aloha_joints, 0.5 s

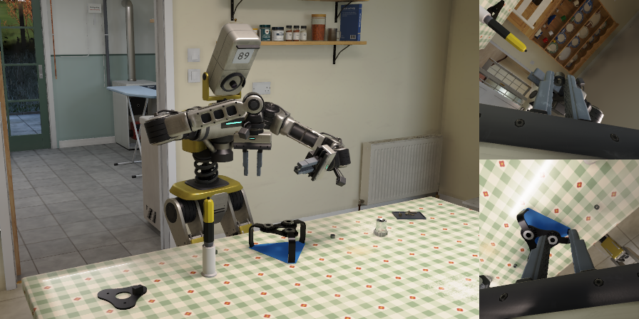R joints 99 43 -79 94 -82 106 -82, 459 -201 297, 0 0 -100, -71 -71 0, 27. L joints 64 26 -63 80 -37 40 -136, 528 -66 302, 8 -100 0, 50 4 87, 15. Torso joints 389. Base. Camera 1676 -1234 703, -76 61 -23, 63 78 0
[1.109, 0.451, -1.108, 1.395, -0.649, 0.691, -2.374, 0.14, 1.729, 0.749, -1.387, 1.645, -1.428, 1.854, -1.430, 0.25, 0.389, 0.000, 0.000, 0.000]

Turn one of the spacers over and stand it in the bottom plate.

[1.133, 0.318, -1.120, 1.284, -0.658, 0.749, -2.392, 0.00, 1.726, 0.880, -1.371, 1.735, -1.420, 1.866, -1.389, 0.25, 0.389, 0.000, 0.000, 0.011]
